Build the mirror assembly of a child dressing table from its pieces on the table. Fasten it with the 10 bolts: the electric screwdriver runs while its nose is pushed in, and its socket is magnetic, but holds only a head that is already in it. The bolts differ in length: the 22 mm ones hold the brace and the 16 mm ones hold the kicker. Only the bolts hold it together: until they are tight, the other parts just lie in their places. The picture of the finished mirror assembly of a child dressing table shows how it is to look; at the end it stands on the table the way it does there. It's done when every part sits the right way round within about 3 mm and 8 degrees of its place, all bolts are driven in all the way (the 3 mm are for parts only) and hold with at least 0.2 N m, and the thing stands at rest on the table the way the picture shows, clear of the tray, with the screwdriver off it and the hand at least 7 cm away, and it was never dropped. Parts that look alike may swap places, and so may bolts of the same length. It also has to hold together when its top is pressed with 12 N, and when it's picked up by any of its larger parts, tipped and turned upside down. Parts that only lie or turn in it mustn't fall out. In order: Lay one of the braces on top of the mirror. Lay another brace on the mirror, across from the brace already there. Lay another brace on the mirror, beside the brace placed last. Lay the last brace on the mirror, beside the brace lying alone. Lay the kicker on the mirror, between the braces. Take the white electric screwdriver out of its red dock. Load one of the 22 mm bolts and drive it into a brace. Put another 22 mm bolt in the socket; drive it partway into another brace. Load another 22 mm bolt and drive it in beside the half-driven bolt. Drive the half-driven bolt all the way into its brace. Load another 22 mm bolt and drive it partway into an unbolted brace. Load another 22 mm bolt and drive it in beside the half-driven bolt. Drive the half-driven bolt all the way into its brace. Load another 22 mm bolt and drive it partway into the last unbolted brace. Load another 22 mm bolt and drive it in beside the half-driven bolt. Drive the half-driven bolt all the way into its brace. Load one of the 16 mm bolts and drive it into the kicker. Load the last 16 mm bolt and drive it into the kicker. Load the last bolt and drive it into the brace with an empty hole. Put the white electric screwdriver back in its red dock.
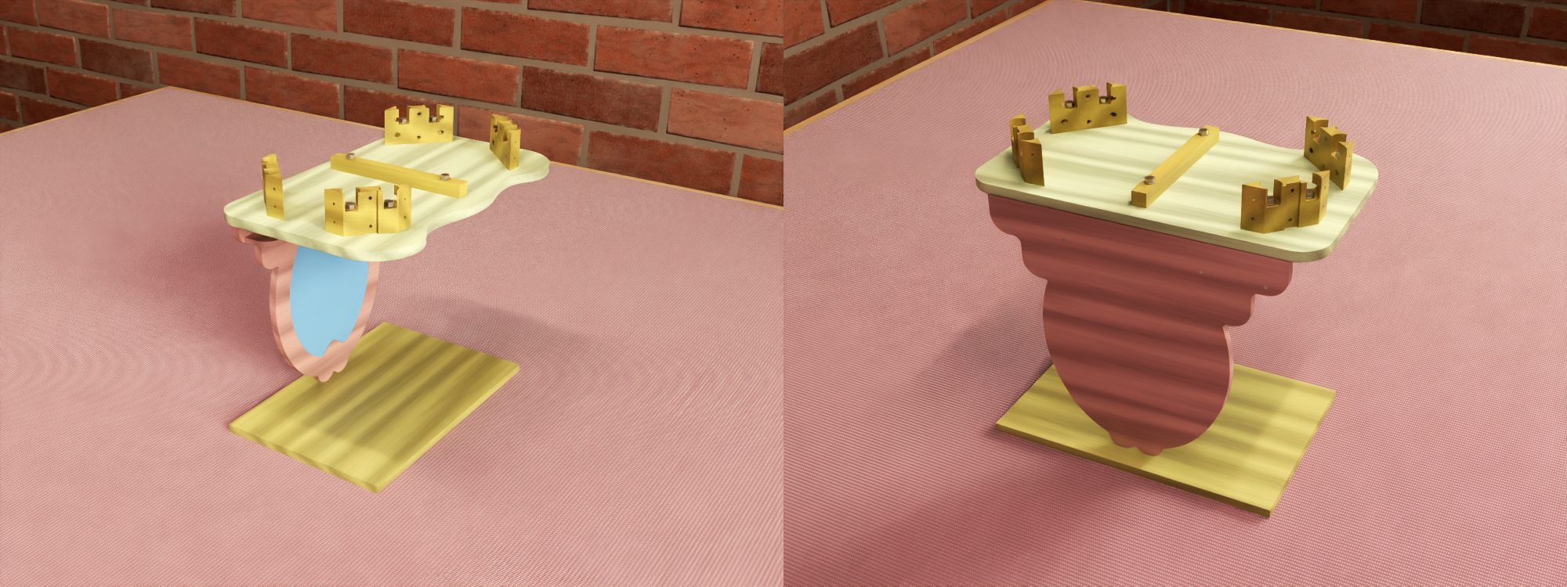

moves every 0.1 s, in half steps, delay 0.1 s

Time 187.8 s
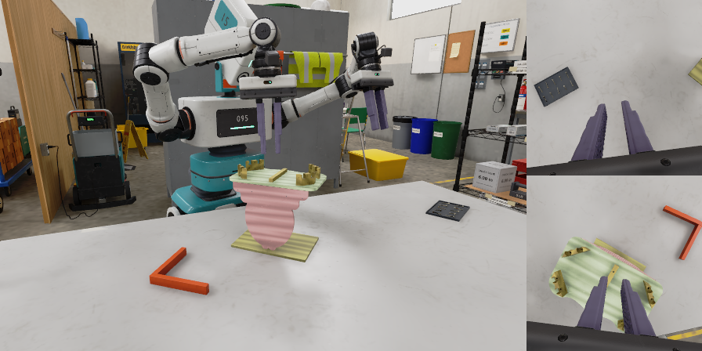C516 R502541445507599488400507497023e427491471 L586535506515594470410500456025e582504594

R475484466483442495500e445504493
R475486468483442497500
R476488470483444497500
R478488474485450497500
R482488479487458496500
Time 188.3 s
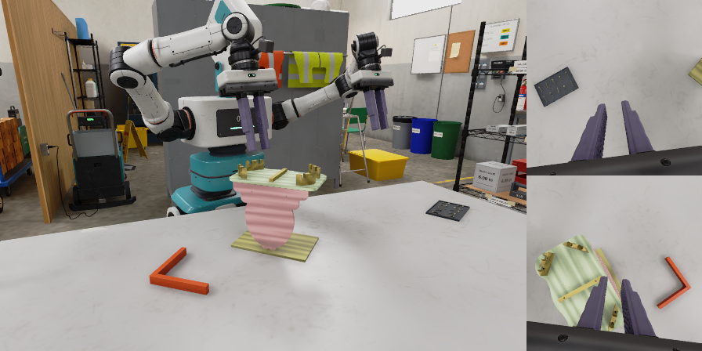C516 R495537437520596479417506445023e412493468 L586535506515594470410500456025e582504594

R489494488491472498500
R495498493496486499500
hold
hold
hold
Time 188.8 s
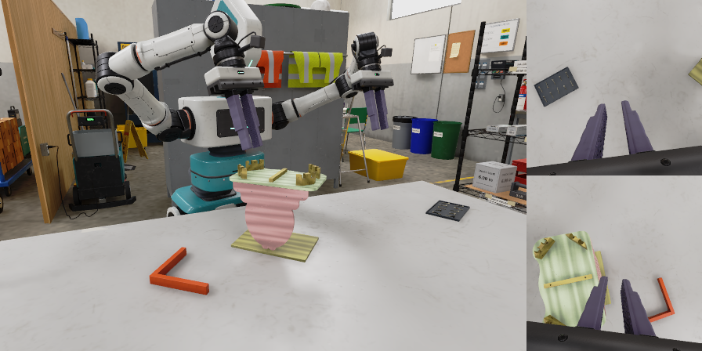C516 R493536433528593478432503427023e406496467 L586535506515594470410500456025e582504594

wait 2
B500500499
R494498499 L497500495 B500500491
R478498494500504500500 L488500480500504500500 B500500476
R453500489500508500500 L473500458500508500500 B500500460
R436502488500512500500 L463500446502512500500 B500500447
R437500492500512500500 L460500451502512500500 B500500438
